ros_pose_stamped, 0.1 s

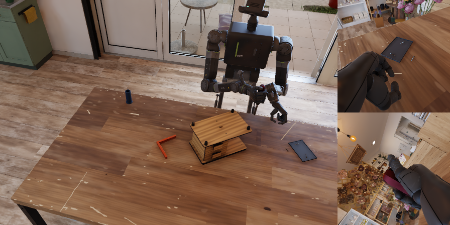R 484 155 1124, 6 96 28, 99 -9 10, 0, tips 67 96 77, 21 34 81, 5 28 67, -11 27 62, -27 37 72. L 417 256 839, 53 -11 -84, -21 -98 0, 4, tips 18 -33 106, 18 -61 108, 6 -43 74, -10 -40 66, -21 -39 59. Base. Camera 1743 -56 2065, -70 -20 -69, -27 96 -1
right_pose: {position: {x: 0.4836, y: 0.1552, z: 1.1238}, orientation: {x: -0.416, y: -0.431, z: -0.611, w: 0.517}}
right_gripper: {position: 0.0000}
right_thumb: {thumb_x: 0.0668, thumb_y: 0.0961, thumb_z: 0.0770}
right_index: {index_x: 0.0208, index_y: 0.0336, index_z: 0.0813}
right_middle: {middle_x: 0.0050, middle_y: 0.0279, middle_z: 0.0675}
right_ring: {ring_x: -0.0114, ring_y: 0.0266, ring_z: 0.0624}
right_little: {little_x: -0.0270, little_y: 0.0371, little_z: 0.0715}
left_pose: {position: {x: 0.4168, y: 0.2563, z: 0.8393}, orientation: {x: 0.955, y: -0.100, z: 0.278, w: 0.028}}
left_gripper: {position: 0.0036}
left_thumb: {thumb_x: 0.0176, thumb_y: -0.0334, thumb_z: 0.1062}
left_index: {index_x: 0.0180, index_y: -0.0608, index_z: 0.1078}
left_middle: {middle_x: 0.0062, middle_y: -0.0431, middle_z: 0.0737}
left_ring: {ring_x: -0.0099, ring_y: -0.0400, ring_z: 0.0660}
left_little: {little_x: -0.0213, little_y: -0.0386, little_z: 0.0595}
base: {forward: 0.0000, left: 0.0000, turn_left: 0.000}

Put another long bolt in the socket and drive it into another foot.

right_pose: {position: {x: 0.4837, y: 0.1554, z: 1.1236}, orientation: {x: -0.418, y: -0.433, z: -0.610, w: 0.516}}
right_thumb: {thumb_x: 0.0644, thumb_y: 0.0952, thumb_z: 0.0803}
right_index: {index_x: 0.0210, index_y: 0.0330, index_z: 0.0754}
right_middle: {middle_x: 0.0055, middle_y: 0.0296, middle_z: 0.0612}
right_ring: {ring_x: -0.0114, ring_y: 0.0277, ring_z: 0.0574}
right_little: {little_x: -0.0272, little_y: 0.0382, little_z: 0.0691}
left_pose: {position: {x: 0.4303, y: 0.2689, z: 0.8297}, orientation: {x: 0.968, y: -0.025, z: 0.249, w: 0.006}}
left_gripper: {position: 0.0034}
left_thumb: {thumb_x: 0.0176, thumb_y: -0.0332, thumb_z: 0.1067}
left_index: {index_x: 0.0185, index_y: -0.0609, index_z: 0.1077}
left_middle: {middle_x: 0.0061, middle_y: -0.0433, middle_z: 0.0738}
left_ring: {ring_x: -0.0099, ring_y: -0.0405, ring_z: 0.0658}
left_little: {little_x: -0.0212, little_y: -0.0386, little_z: 0.0595}
base: {forward: 0.0001, left: 0.0002, turn_left: 0.000}
